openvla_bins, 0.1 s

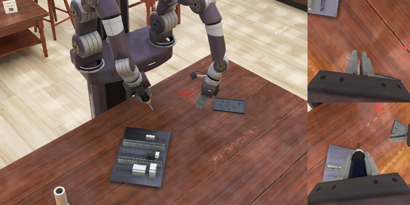R -37 -24 1617, 31 50 81, 88 -47 -5, 33. L 207 12 1768, -35 80 49, 14 -48 87, 13. Base. Camera 1218, 1 -77 -64

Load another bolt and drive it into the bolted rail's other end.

119 131 125 120 121 136 1 133 127 130 125 142 134 35 128 128 128
